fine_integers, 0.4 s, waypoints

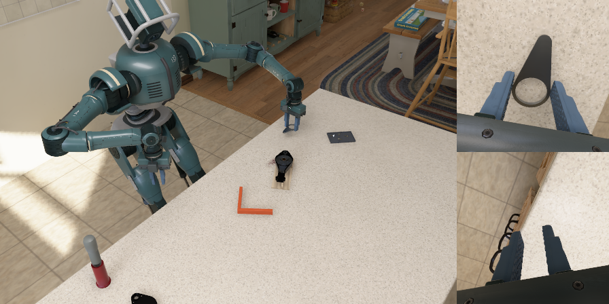R 349 -282 132, 0 1 -100, 79 61 0, 24. L 474 412 51, 0 -5 -100, -100 9 -1, 45. Base. Camera 1374 -1027 1199, -53 59 -61, 76 65 -4
34906,-28183,13231,-13793,-28121,-142,2440,47440,41183,5112,20975,-22982,564,4463,0,0,0

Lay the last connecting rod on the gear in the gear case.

34880,-28193,13237,-13793,-28121,-146,2440,50639,35175,9600,22860,-21193,420,3490,-5,28,1
